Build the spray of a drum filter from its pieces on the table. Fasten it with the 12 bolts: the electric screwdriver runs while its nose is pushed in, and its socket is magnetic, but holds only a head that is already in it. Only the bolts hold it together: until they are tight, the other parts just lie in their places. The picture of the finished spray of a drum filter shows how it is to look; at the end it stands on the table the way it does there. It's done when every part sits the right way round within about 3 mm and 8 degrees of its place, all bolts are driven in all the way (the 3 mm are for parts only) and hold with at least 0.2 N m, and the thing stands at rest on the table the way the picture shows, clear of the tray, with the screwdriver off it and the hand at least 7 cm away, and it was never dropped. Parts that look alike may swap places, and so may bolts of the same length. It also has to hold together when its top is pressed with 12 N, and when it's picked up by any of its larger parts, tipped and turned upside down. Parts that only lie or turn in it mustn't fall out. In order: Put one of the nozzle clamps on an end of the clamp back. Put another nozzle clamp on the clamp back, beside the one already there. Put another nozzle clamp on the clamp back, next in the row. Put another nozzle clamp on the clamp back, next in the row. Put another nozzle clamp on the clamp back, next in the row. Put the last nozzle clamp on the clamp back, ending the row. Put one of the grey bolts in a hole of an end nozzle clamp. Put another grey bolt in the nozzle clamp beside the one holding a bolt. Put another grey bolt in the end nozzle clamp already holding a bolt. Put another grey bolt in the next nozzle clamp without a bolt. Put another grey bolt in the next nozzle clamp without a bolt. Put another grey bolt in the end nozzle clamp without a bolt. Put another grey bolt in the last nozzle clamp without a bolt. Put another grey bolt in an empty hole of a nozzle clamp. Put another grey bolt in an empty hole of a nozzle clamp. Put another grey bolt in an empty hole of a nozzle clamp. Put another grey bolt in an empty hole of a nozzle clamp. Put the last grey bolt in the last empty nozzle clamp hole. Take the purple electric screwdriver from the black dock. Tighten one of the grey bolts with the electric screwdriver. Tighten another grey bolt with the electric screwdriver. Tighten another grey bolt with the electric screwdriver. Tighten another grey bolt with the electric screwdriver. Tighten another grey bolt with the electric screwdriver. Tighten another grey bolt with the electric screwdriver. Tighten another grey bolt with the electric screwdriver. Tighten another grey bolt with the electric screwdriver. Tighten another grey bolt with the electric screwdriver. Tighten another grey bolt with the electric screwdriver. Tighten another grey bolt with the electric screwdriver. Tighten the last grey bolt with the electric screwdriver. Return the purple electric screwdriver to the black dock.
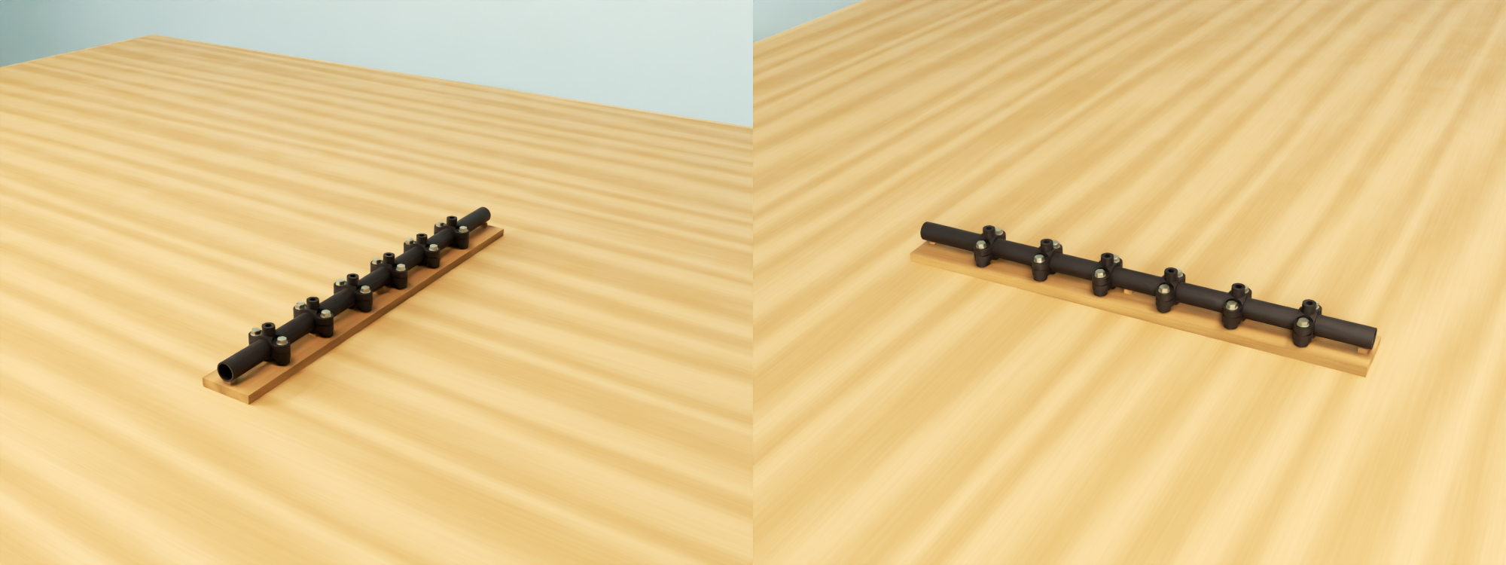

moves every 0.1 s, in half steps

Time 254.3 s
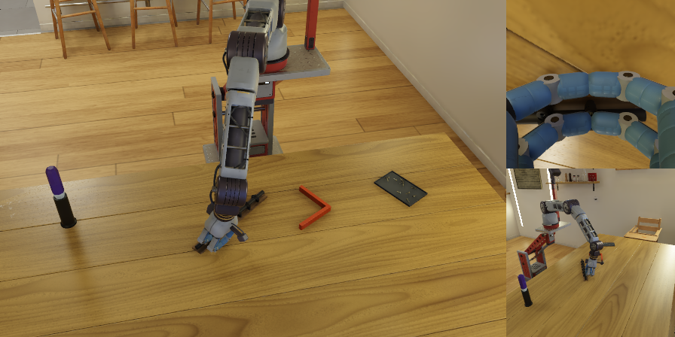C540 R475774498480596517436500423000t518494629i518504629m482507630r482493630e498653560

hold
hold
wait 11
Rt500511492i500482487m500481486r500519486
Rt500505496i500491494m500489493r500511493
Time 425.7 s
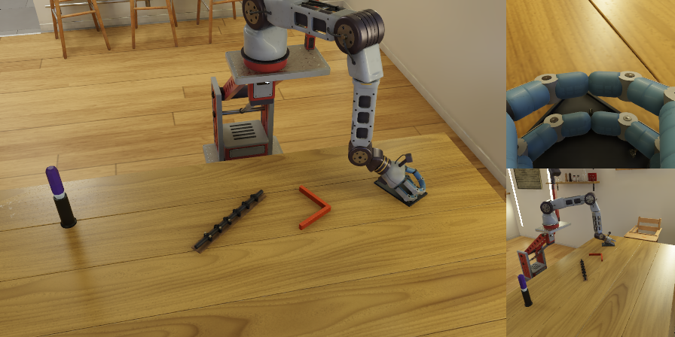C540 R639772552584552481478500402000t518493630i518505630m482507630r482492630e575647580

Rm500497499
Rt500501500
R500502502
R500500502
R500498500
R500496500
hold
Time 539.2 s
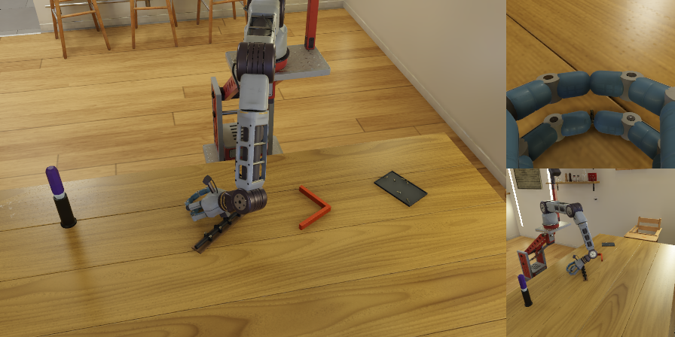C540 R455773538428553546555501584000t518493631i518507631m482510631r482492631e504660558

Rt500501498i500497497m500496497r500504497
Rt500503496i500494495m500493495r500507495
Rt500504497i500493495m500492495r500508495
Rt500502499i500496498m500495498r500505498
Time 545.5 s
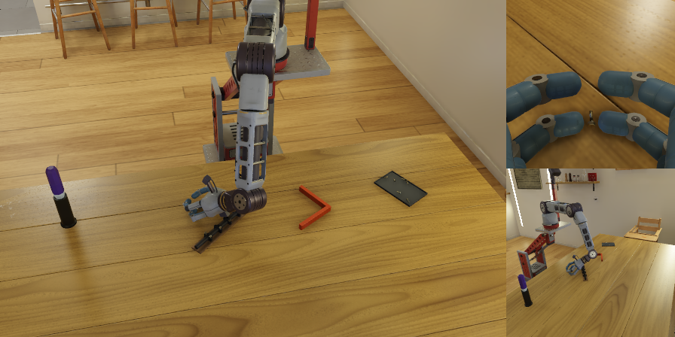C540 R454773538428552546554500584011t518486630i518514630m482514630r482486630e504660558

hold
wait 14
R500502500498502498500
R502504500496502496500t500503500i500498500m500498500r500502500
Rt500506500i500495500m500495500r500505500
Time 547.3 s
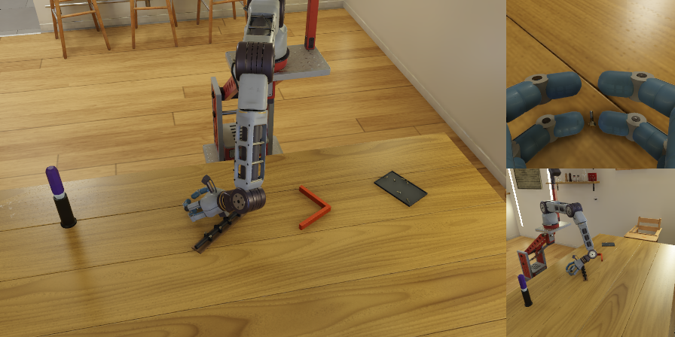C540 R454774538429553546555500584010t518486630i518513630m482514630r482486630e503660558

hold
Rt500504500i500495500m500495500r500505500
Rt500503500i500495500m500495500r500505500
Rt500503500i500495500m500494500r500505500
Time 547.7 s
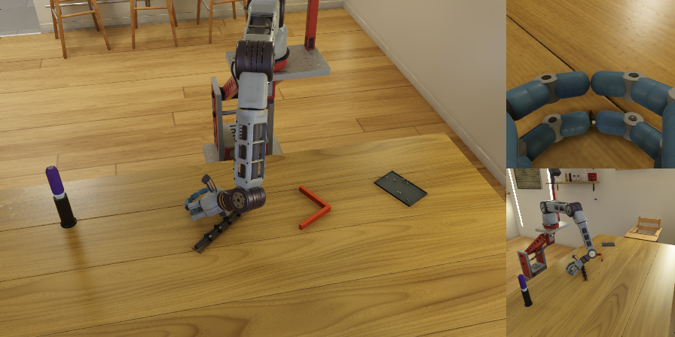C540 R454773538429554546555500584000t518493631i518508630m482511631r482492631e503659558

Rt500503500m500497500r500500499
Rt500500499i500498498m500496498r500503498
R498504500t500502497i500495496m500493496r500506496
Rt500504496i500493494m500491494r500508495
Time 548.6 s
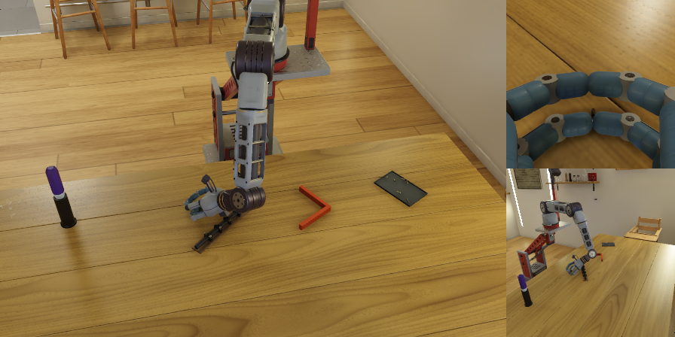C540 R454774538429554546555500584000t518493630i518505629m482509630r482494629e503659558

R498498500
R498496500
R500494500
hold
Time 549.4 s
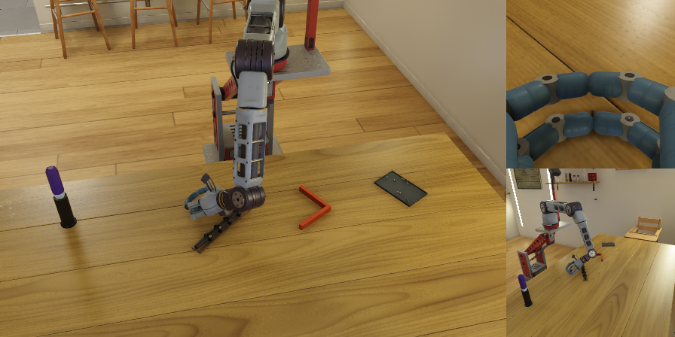C540 R454773538429554546555501584000t518493629i518505629m482508630r482494629e503658558

Rm500493496
Rt500503498i500495497m500494497
R500500500502500502500t500502499i500496498m500495498r500504498
Ri500497498m500496498
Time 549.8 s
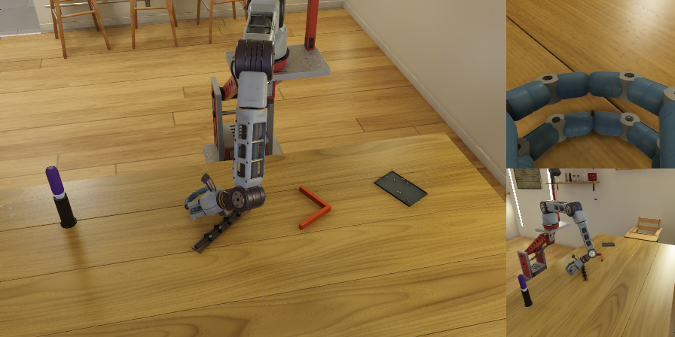C540 R454773538429554546555500584000t518493629i518505629m482508630r482494630e503659558

R500502498502500502500t500501499m500497498r500503498
R500504498i500498498r500502498
Ri500498499m500498499r500502499
R502506500t500501500
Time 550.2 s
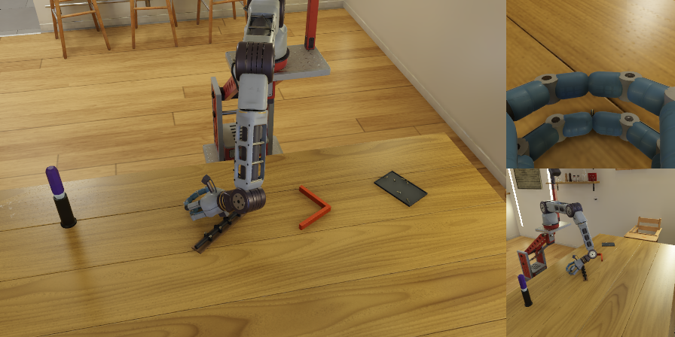C540 R454773538429552546555500584000t518493629i518505629m482508630r482494630e503660558

Rr500502499
R500506500i500498499
Rr500502499
R500504502m500498499
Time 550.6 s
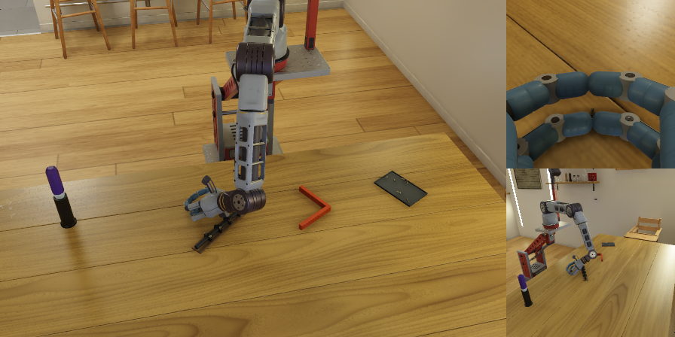C540 R454774538429553546555500584000t518492630i518506630m482508630r482493630e504661558

R500502502
R500500502i500499499
R500498502m500499499
R500496502i500498499m500498499
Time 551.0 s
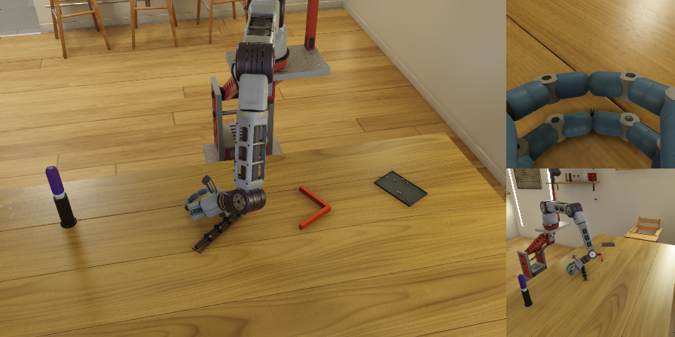C540 R454773538429553546555500584000t518493630i518506630m482508630r482494630e504660558

Rr500502499
R500496500
hold
hold
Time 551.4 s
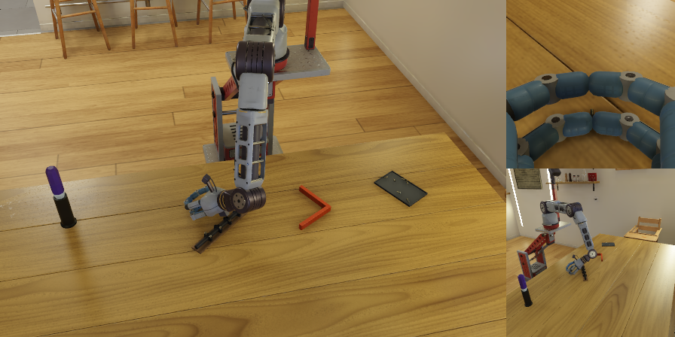C540 R454773538429553546555500584000t518493630i518506630m482508630r482494630e504659558

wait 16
Rt500502499i500497499r500503499
R500496500500498500500t500505497i500492496m500492496r500508496
R502490500502498498500t500509494i500486491m500487491r500513491
R504482500506494494500t500511493i500484489m500484489r500516489
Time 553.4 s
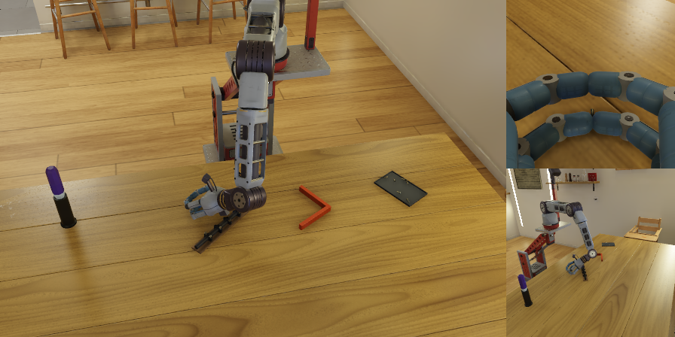C540 R454772538428553546554500584000t518494629i518505629m482508630r482494630e504658558

R508476498510490488500
R514472498516484478500
R518472496523480472500
R520476498527474468500
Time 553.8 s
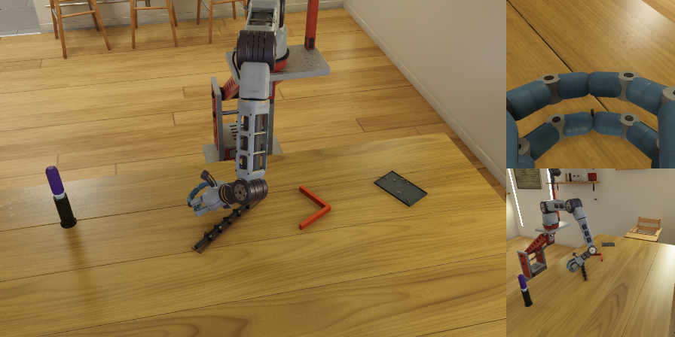C540 R457767538431557545544484588000t518494629i518504629m482508630r482494630e504651559

R524480498527472466500
R524484500527470464500
R524486498525468464500
R524488498525466464500
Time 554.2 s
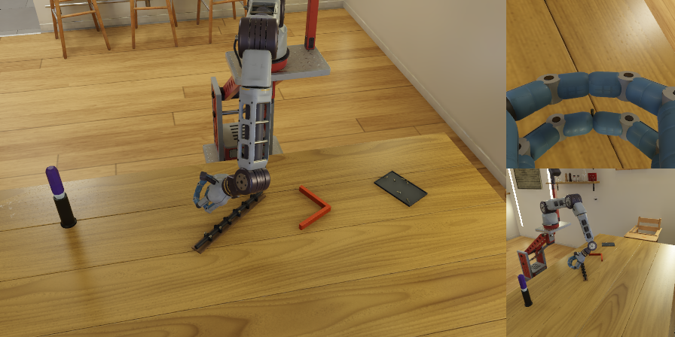C540 R461764537436565542518460590000t518494629i518504629m482508630r482494630e505643561

R526490498525466466500
R528492499525466466500
R528494499523464466500
R528494501521464468500
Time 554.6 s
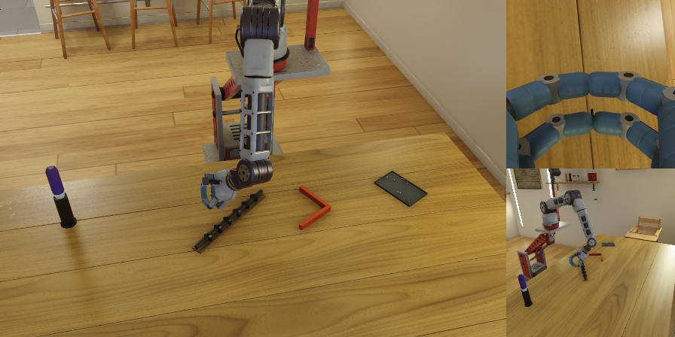C540 R467762537443572538485445582000t518494629i518504629m482508630r482494630e507636562

R528496501521462468500
R530496501521462468500
R532496501521460470500
R534498501519460470500
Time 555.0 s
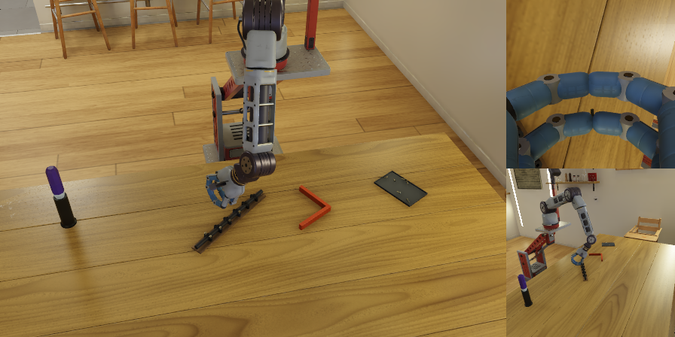C540 R473762537449579534453441565000t518494629i518504629m482508630r482494630e508631564

R532498501519458470500
R530500501517458472500
R532500501517456472500
R534502501517456472500
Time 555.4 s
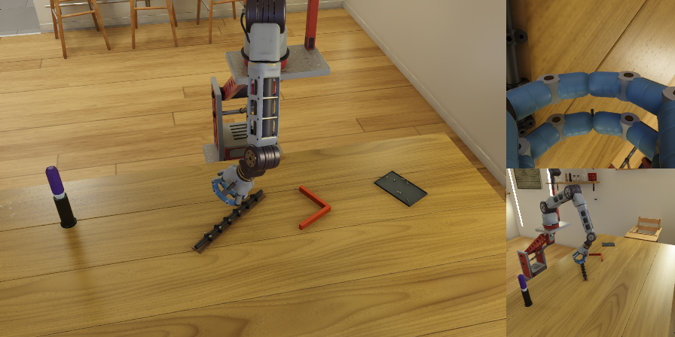C540 R480762537455584530426446540000t518494629i518504629m482508630r482494630e510627565

R534502503516456474500
R534500503514456474500
R536500505512456474500
R536502505512454476500
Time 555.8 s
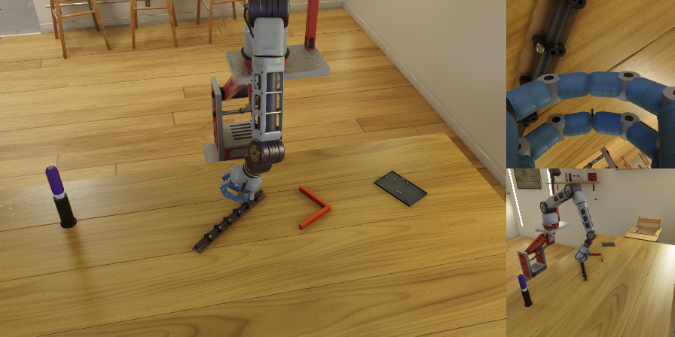C540 R487762537462589526409459509000t518494629i518504629m482508630r482494630e512624566

R536504507512454476500
R536504507512452476500
R536504507512452478500
R538506507510452478500
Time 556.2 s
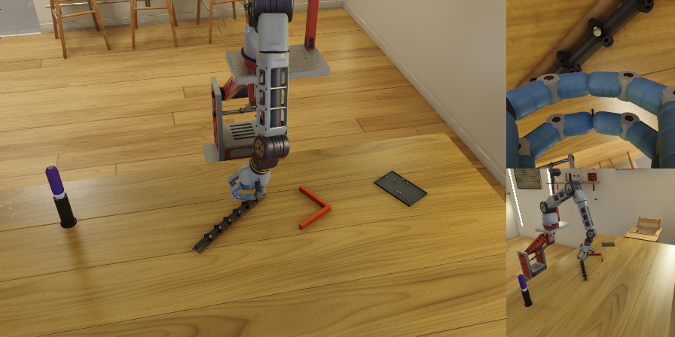C540 R495763538468592522407474475000t518494629i518504629m482508630r482494630e515621568

R536506507510452478500
R534508509510452480500
R534510509508452480500
R534514511508454482500
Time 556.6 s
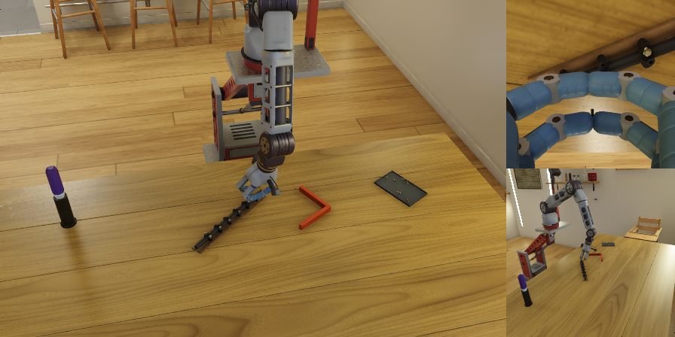C540 R502765539474595519418489443000t518494629i518504629m482508630r482494630e517620568

R532518509506456482500
R526522506506464486500
R518522506504474490500
R510518504502484494500
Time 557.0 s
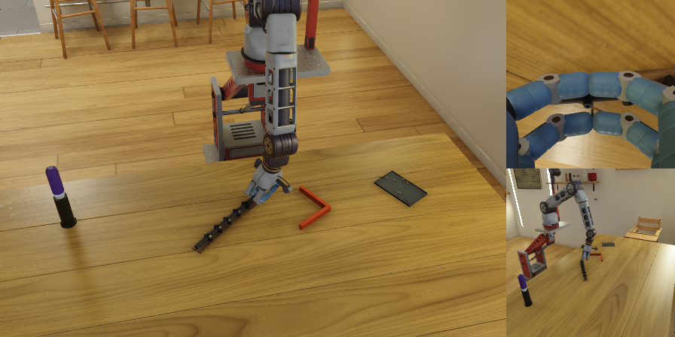C540 R508769541479596516435499424000t518494629i518504629m482508630r482494630e519621568

R504514504
R500508502
R500504500500500500500
hold
hold
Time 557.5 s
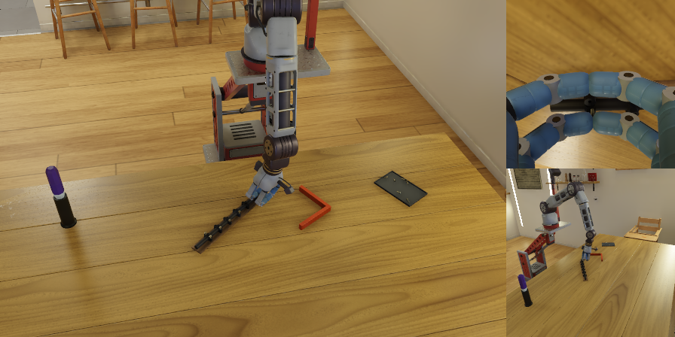C540 R508771541480597516437500422000t518494629i518504629m482508630r482494630e519623567

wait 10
R502504500t500513491i500481485m500479485r500520484
R504508502t500513490i500480484m500478483r500521483
R504510502t500513490i500479484r500522483
R502508502t500513490
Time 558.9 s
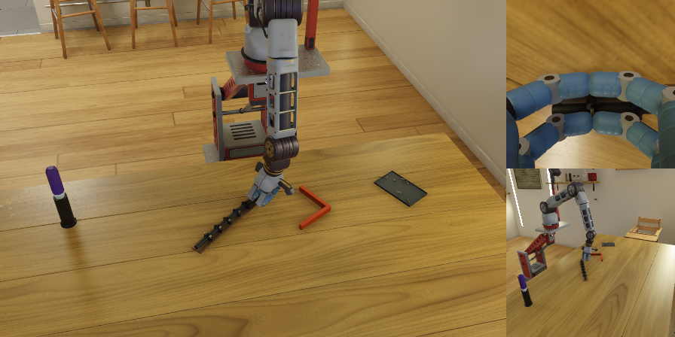C540 R509772542480597516437500422000t518495629i518504629m482508630r482494630e520623567

hold
R498504500
hold
hold
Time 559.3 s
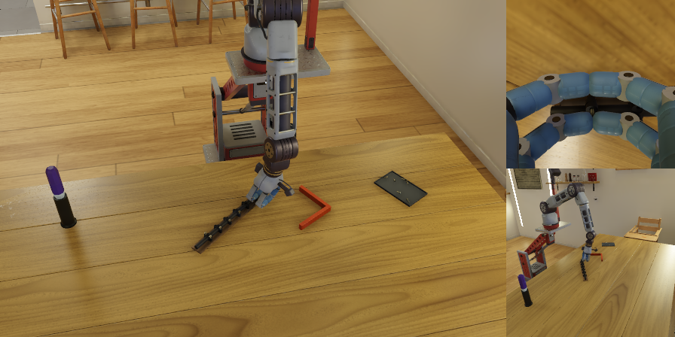C540 R509773542480597516437500422000t518495629i518504629m482508630r482494630e520624566

R500502502500498500500
R500502502500496500500
hold
R500500500500500500500
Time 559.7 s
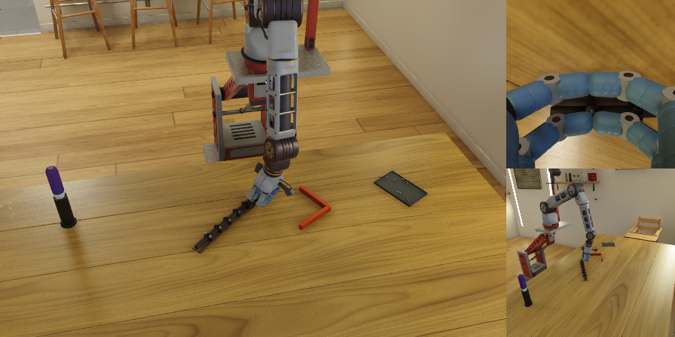C540 R509773542479597516439500421000t518495629i518504629m482508630r482494630e520624566

R500500500500500500500
hold
hold
hold
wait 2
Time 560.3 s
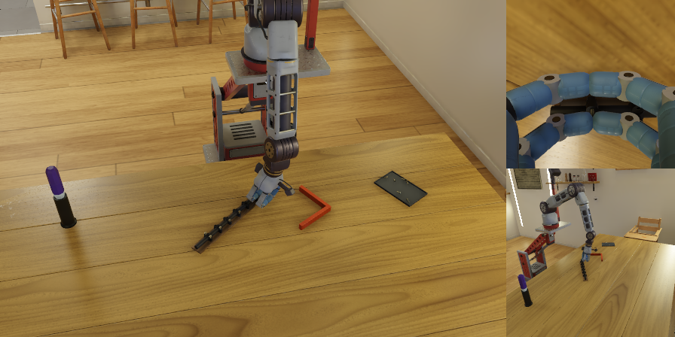C540 R509773542479597516439500421000t518495629i518504629m482508630r482494630e520624566

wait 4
Ri500480484r500521483
R500498500500498500500t500512491i500481486m500480485r500520485
R500494500t500511492i500482487m500481486r500519486
R500490498500500500500i500483488m500482487r500518487
R500490498500502500500t500510492
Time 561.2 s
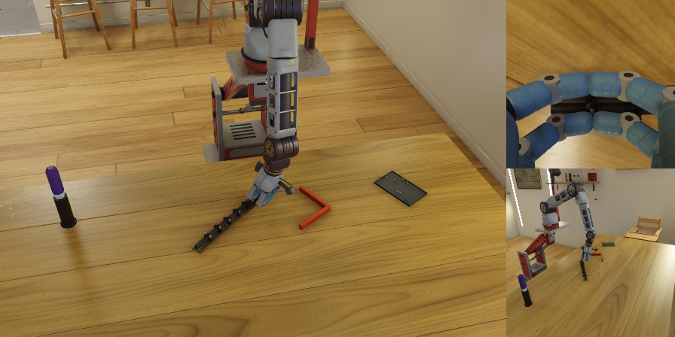C540 R509772542479597516439500421000t518494629i518504629m482508630r482494630e520623567

R502492498t500510493i500484489m500482488r500517488
Rm500483488
hold
hold
Ri500485489r500516488
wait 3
Rm500483489
hold
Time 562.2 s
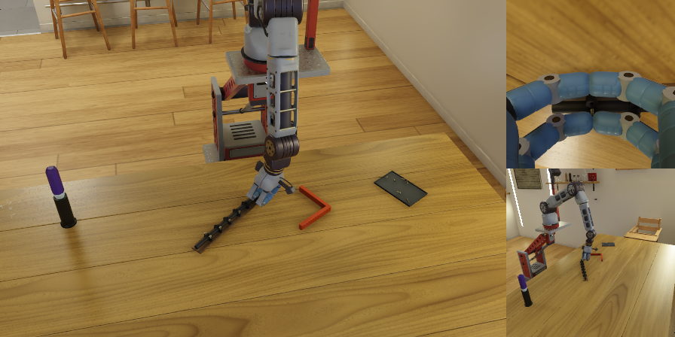C540 R509771541479597516439500421000t518494629i518505629m482508630r482494630e520623567

Rt500509494
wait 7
Rt500510492i500484488m500482487r500517487
R500502498500502500500t500513490i500480484m500478483r500521483
R500506498r500522483
R500508500i500479484
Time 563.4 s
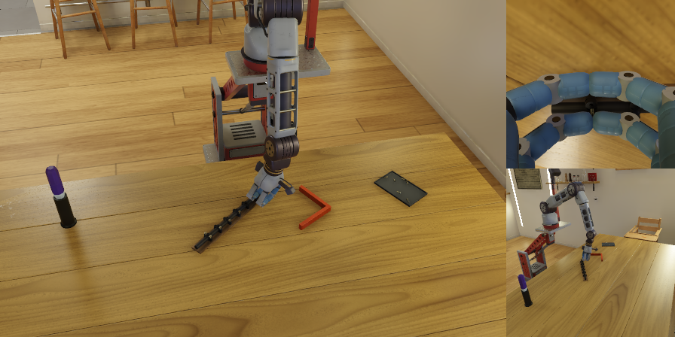C540 R509772541479597516438500422000t518495629i518504629m482508630r482494630e520623567

R500506502t500513490
R500504500
R500504500
hold
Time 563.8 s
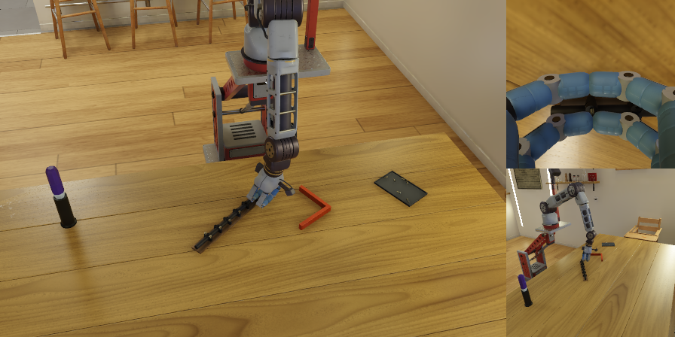C540 R509773541479597516438500422000t518495629i518504629m482508630r482494630e520624566

hold
hold
R498502502500496500500
R498502502500500500500
R500502502502506500500
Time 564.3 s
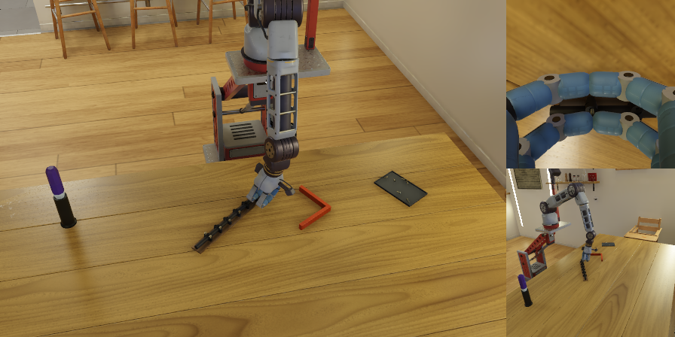C540 R509773542479597516439500421000t518495629i518504629m482508630r482494630e520624566

R500502500500504500500
R500502500500496500500
R500500500500496500500
R500500500500504500500
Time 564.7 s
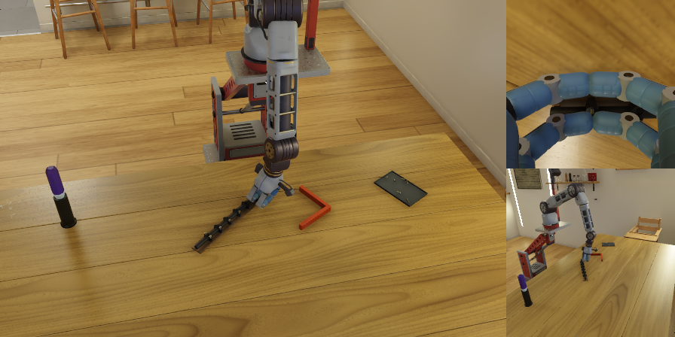C540 R509773542479596516439500421000t518495629i518504629m482508630r482494630e520625566

hold
R498502500500500500500
hold
hold
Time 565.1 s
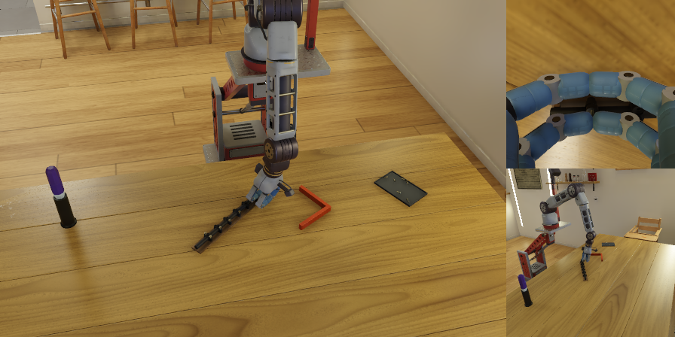C540 R509774542480597516437500422000t518495629i518504629m482508630r482494630e520625566

R500502500
hold
R500504500
hold
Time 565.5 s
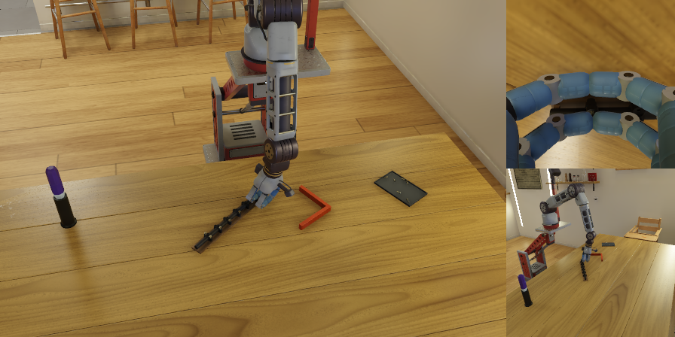C540 R509774542480596516438500422000t518495629i518504629m482508630r482494630e520625566

hold
hold
R500502500
hold
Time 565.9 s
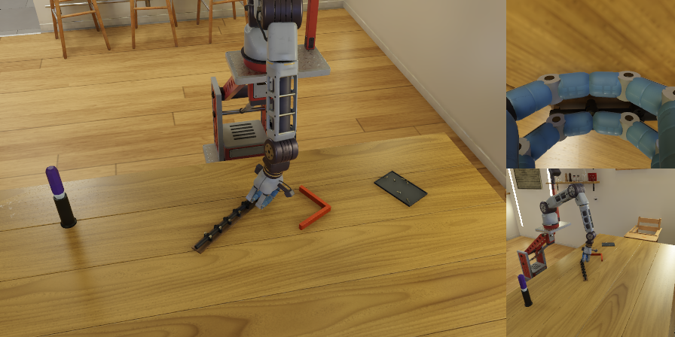C540 R509774542480596516438500422000t518495629i518504629m482508630r482494630e520625566

hold
R500500502
hold
hold
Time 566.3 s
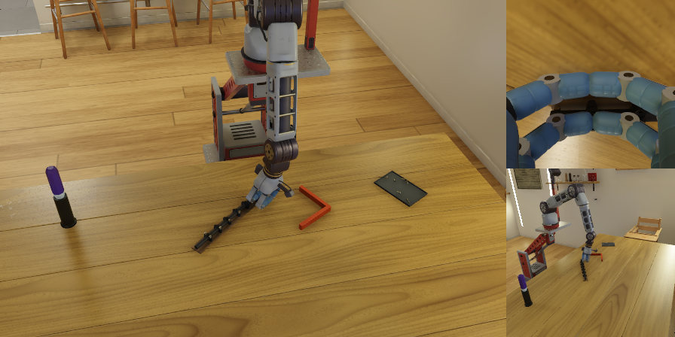C540 R509774542479596516438500422000t518495629i518504629m482508630r482494630e520625566

hold
hold
hold
hold
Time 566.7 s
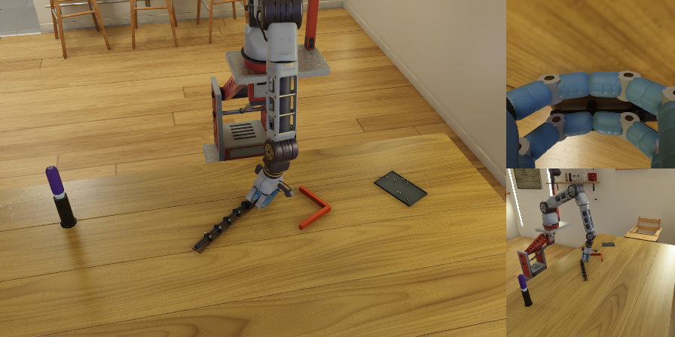C540 R509774542480596516438500422000t518495629i518504629m482508630r482494630e520625566

hold
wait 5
Ri500480484
Rt500509493i500485489m500483488r500516488
Rt500502498i500496497m500493496r500505496
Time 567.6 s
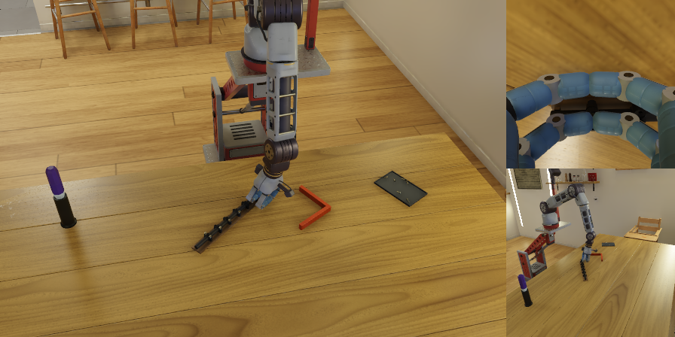C540 R509774542480596516438500422000t518494629i518504629m482508630r482494630e520625566

Rt500496501i500504501m500501500r500497500
Ri500505502m500502501r500495501
Rt500497501r500495501
Ri500503501m500502501
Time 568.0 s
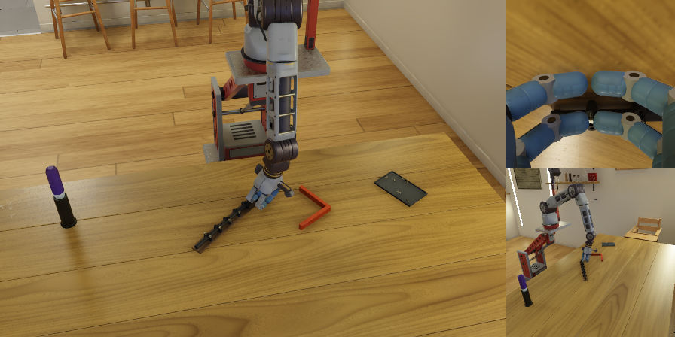C540 R509774542480596516438500422002t518490630i518509631m482510631r482490631e520625566

Rt500497500i500503500m500503500r500497500
Rt500498500i500503500
Rr500499500
Rt500499500i500502500r500499500
Rt500498500i500502500m500502500r500498500
Ri500502500
hold
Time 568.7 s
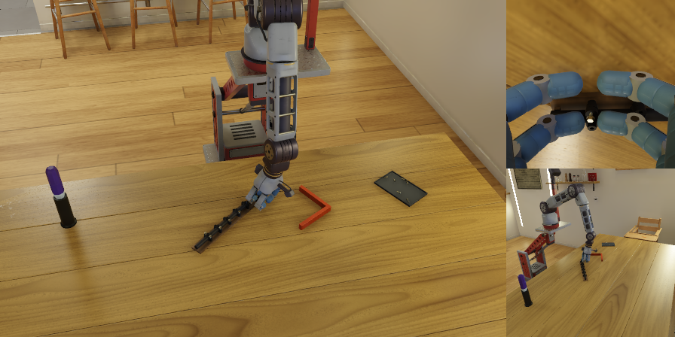C540 R509774542480597516438500422011t518487630i518514631m482514631r482486631e520625566

hold
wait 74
R500490500
R500472500498500500500
R500456500496500500500
